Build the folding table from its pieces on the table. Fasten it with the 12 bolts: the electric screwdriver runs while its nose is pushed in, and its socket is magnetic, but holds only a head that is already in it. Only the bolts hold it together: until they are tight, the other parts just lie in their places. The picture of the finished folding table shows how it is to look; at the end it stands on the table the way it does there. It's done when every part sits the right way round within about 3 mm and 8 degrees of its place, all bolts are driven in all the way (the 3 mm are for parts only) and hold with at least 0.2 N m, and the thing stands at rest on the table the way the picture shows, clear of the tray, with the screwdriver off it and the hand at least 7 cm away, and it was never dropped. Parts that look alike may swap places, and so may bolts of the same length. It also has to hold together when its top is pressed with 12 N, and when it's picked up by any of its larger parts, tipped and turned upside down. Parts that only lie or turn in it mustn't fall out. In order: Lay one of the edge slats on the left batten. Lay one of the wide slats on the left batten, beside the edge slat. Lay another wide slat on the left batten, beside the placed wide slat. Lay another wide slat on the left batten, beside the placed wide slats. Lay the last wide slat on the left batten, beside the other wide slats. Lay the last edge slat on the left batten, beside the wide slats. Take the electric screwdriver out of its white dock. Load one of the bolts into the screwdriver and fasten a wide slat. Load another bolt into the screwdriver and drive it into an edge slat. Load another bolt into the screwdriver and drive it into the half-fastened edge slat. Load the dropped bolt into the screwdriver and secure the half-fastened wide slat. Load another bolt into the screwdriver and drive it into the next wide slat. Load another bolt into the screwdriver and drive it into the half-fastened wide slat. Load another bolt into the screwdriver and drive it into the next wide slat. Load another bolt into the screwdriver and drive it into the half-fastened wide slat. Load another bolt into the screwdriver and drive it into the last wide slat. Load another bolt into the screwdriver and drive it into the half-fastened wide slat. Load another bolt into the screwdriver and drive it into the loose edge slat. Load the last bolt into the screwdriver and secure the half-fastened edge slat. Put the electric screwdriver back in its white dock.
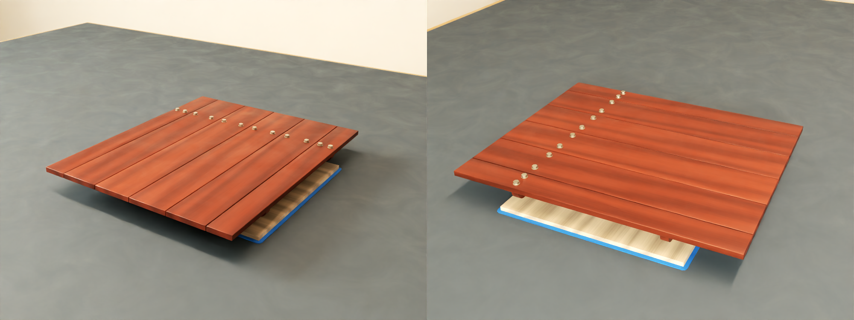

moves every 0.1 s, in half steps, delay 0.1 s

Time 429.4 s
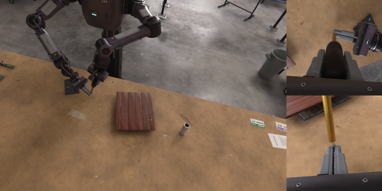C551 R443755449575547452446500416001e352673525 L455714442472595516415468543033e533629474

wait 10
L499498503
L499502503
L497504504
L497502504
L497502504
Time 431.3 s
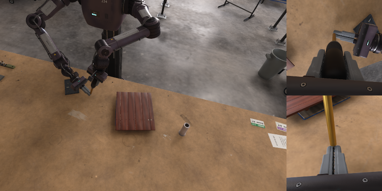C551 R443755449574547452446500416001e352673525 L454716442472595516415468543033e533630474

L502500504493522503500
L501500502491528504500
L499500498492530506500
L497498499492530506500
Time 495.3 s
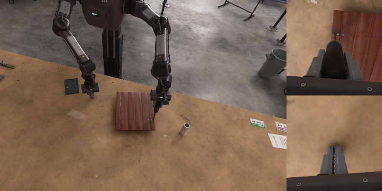C551 R445764449500600500403500477001e402658498 L552718406501600499400501495033e546630479

hold
L498510505
hold
L498510505
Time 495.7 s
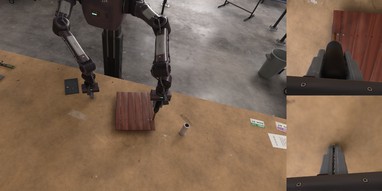C551 R445764449500600500403500477001e402658498 L552718406501600500400501495033e546631479

hold
hold
hold
L498510505
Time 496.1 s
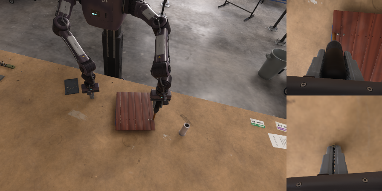C551 R445764449500600500403500477001e402658498 L552718406501600500400501495033e546631479

hold
hold
hold
L499510507
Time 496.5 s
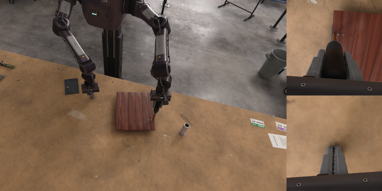C551 R445764449500600500403500477001e402658498 L552718406501600500400501495033e546631479

hold
L498510505
L498510505
L498510505
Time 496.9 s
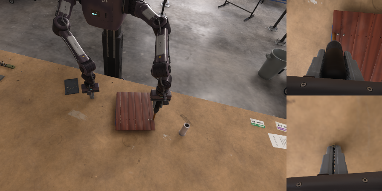C551 R445764449500600500403500477001e402658498 L552718406501600500400501495033e546631479

hold
hold
hold
hold
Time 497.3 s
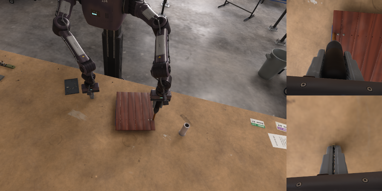C551 R445764449500600500403500477001e402658498 L552718406501600500400501495033e546631479

L499510507
hold
hold
L498510505
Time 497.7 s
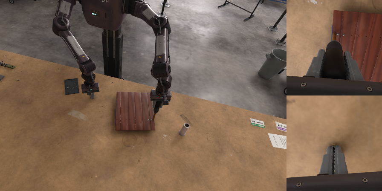C551 R445764449501600500403500477001e402658498 L552718406501600499400501495033e546631479

hold
hold
hold
hold
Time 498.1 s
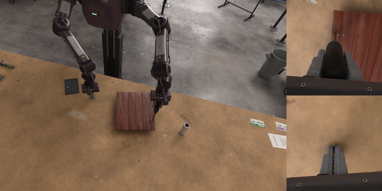C551 R445764449500600500403500477001e402658498 L552719406501600499400501495033e546631479

hold
hold
hold
hold
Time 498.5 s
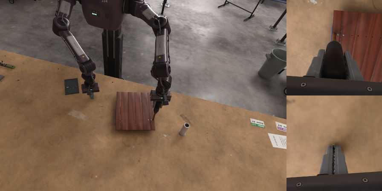C551 R445764449500600500403500477001e402658498 L552719406501600499400501495033e546631479

hold
hold
hold
hold
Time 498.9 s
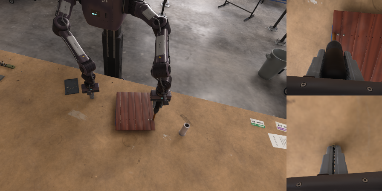C551 R445764449500600500403500477001e402658498 L552719406501600499400501495033e546631479

hold
hold
hold
hold
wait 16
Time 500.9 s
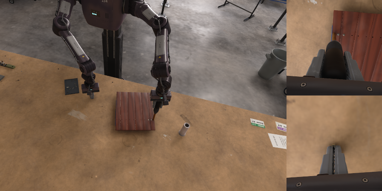C551 R445764449500600500403500477001e402658498 L552719406501600499400501495033e546631479

hold
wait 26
R499496503 L498506505
R499488503 L498502505
R498480501494494492500 L498494505
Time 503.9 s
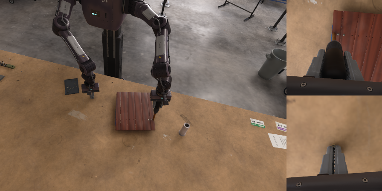C551 R445763449501600499403501476001e401658498 L552718405501600500400501495033e546631479

R497476499484482479500 L498486505
R496478500471468467500 L491476509
R498482501459458455500 L480460514500502500500
R499486503447452448500 L459458521502506504500
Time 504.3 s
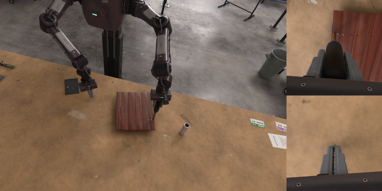C551 R445759448531593479416517449001e376655501 L550713406500600500400500497033e548628480

R497488504438452447500 L439470531503508505500
R497486504433456452500e415536564 L423482534503510507500e503486505
R495486503429462456500 L416490537504512509500
R495488503440472466500 L410494538504514509500
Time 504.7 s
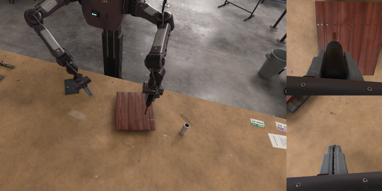C551 R444756449568559456441508419001e356662516 L532710413494600503400494505033e551625483

R493492503459482479500 L406494540504516509500e491494495
R495496504477492489500 L402496541504516509500e483484492
R497500504491498495500 L400496540504514509500
L401496540504514509500
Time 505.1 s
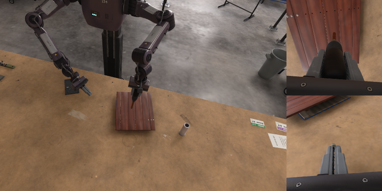C551 R444755449574547452446500416001e354667520 L513710421489599506402488515033e550622483

L404494536504514509500e475500485
L404494536502514510500
L402496537502514510500
L405496538502514510500
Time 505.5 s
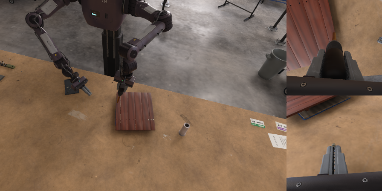C551 R444755449574547452446500416001e355667520 L489709429482598511406480527033e546623480

L409496536502514510500e466500483
L409494536502514510500
L405492538501514511500
L407496537501514511500
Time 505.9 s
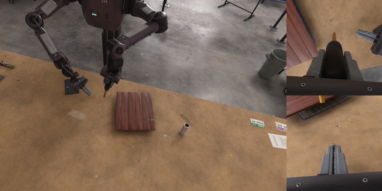C551 R444755449574547452446500416001e355667520 L471709436477596514410474535033e540624477

L417500535502512508500
L437506525501510506500e463506487
L460514519500506504500
L477514513
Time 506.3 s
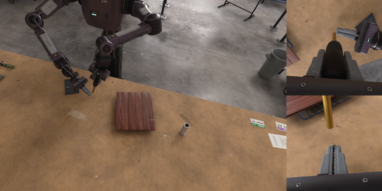C551 R443755449574547452446500416001e354667520 L455712442474595517415469542033e533626475

L491512509
L498508505501500502500
hold
R501496502
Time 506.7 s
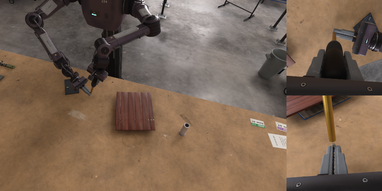C551 R443755449574547452446500416001e354667520 L455714442473595517415468542033e532627474

hold
R499498503
L501496502
hold
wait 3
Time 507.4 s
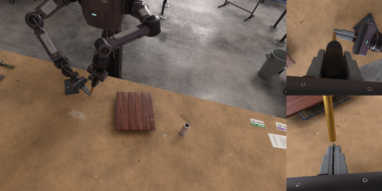C551 R443755449574547452446500416001e354667520 L455714442473595517415468542033e532627474

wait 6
L501500502
L499502503
L499504503
L500506504
L498506505
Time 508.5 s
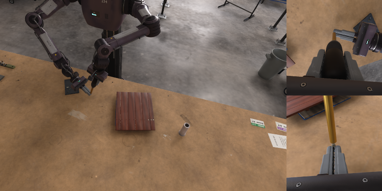C551 R443755449574547452446500416001e354667520 L454715442473595517415468542033e532628474

L498504505
L500502504
L501500506
L502500504496510502500
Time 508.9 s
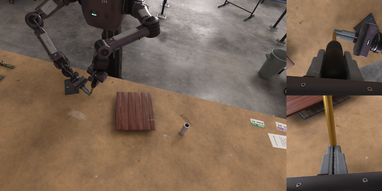C551 R443756449574547453446500416001e354667520 L454716443473595517415468542033e532629474

L503498501494524505500
L502498499492530506500
L500498500491530504500
L498498501491530504500e483488497
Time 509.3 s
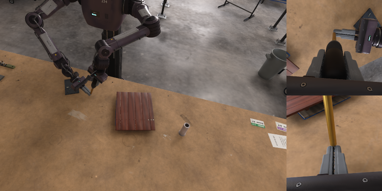C551 R443755449574547452446500416001e354667520 L454716442473595517427468560033e531628474

L496498502491530504500
L495498504489528505500
L496498506490528507500
L498498505492530506500
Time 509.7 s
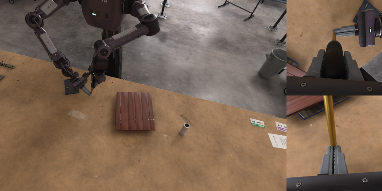C551 R443755449574547452446500416001e354667520 L454716442474595517444471577033e530625474

L501498506492530506500
L501498506493530508500
L503498505493530508500
L502500504489540510500e491488500
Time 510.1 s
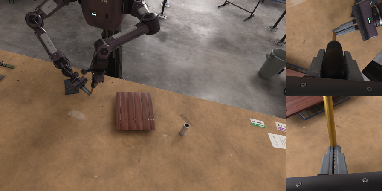C551 R443755449574547452446500416001e354667520 L454716443473595516462474589033e531624474

L499500503485552511500
L499500503483564510500
L499500503480572514500
L499498503480576514500
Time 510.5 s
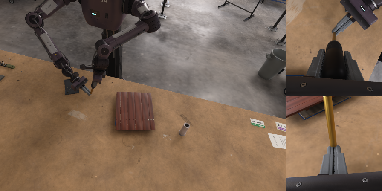C551 R443755449574547452446500416001e355667520 L454716442473595517505484599033e529620474

L499498503478576515500e481480502
L500498504480574514500e487490501
L500498504480570514500
L500498504485550511500
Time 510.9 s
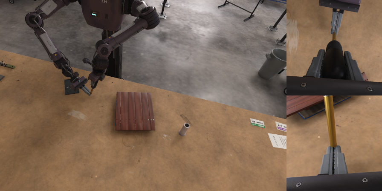C551 R443755449574547452446500416001e354667520 L454716442473595517559502581033e527617475

L500498504492528506500
L500498504496514502500
hold
hold
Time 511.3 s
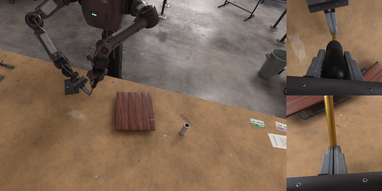C551 R443755449574547453446500416000e354667520 L454716443473595516574509567033e527616475

hold
hold
hold
hold
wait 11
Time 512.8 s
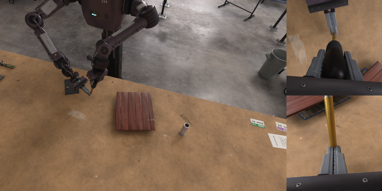C551 R443755449574547453446500416000e354667520 L454716443473595516574509567033e527616475

hold
hold
hold
hold
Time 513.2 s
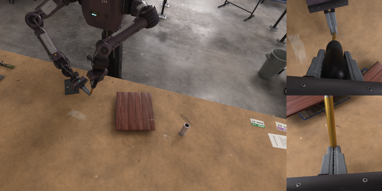C551 R443755449574547453446500416000e354667520 L454717443473595516574509567033e527616475

hold
hold
hold
hold
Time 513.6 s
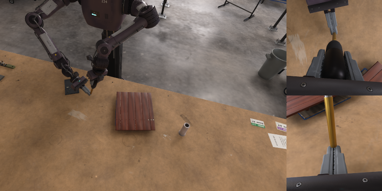C551 R443755449574547452446500416000e354667520 L454717443473595516574509567033e527616475

hold
hold
hold
hold
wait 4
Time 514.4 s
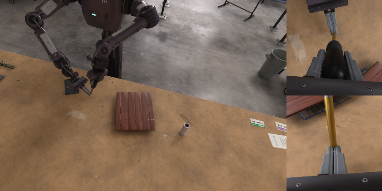C551 R443755449574547452446500416000e354667520 L454717443473595516574509567033e527616475

hold
hold
hold
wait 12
R501498502500500500514
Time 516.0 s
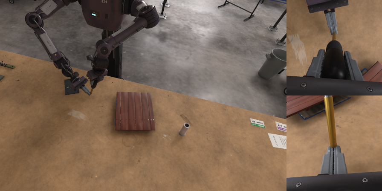C551 R443755449574547453446500416000e354667520 L454717443473595516574509567033e527616475

R501498502500500500513
hold
hold
R499498503 L500496500
R495496504 L503490501
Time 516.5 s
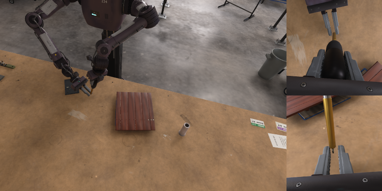C551 R443755449574547453446500416013e354667520 L454717443473595517574509567033e527616475

R490490507 L508484498502498499500
R484480512499498503500 L519478493504490498500
R474474519500496509500 L531476486505478496500
R456480525503492525500 L544482481505466491500
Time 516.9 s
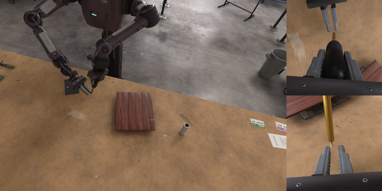C551 R439752451573549453447498415013e350663521 L458713440474595517568506573033e529615476

R438488529504484542500e469436505 L556490478507456488500e524518500
R419502534507474563500e477434502 L564494472508448485500
R402514541513464575500 L571496469510444484500
R392518544518458582500e518434467 L573494468508440485500
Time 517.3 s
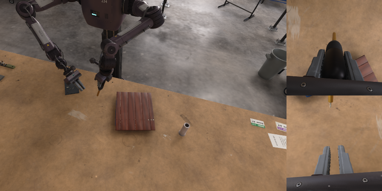C551 R425751457557575465464485408013e345647521 L469712435478597514541496591033e536618478

R391516540521456578500e535452457 L574494470507440486500
R401514540525458568500e544470453 L575496471507440486500
R417510535524464555500 L571496473507440488500e510508502
R441502525518474538500e544484462 L565494474506442489500
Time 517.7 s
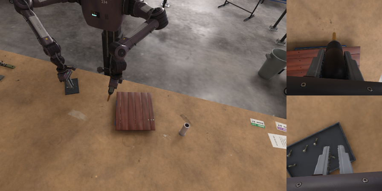C551 R403756466516598491502491400013e353639513 L486712428483598510494488599033e541620480

R463500515511484524500 L564494472503444488500
R482506513508494512500 L566498471505442487500
R495500504503498505500 L567496469504440489500
L569496468501440488500
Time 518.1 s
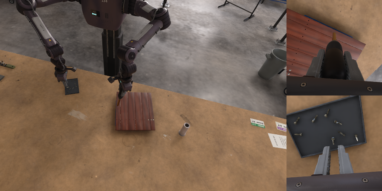C551 R396756468501600500513500401013e356638510 L503711419488599507445488582033e544620480

L572496471501440488500
R499498503 L571494471502438490500e489506494
L570492470500438491500
L567488469498440490500
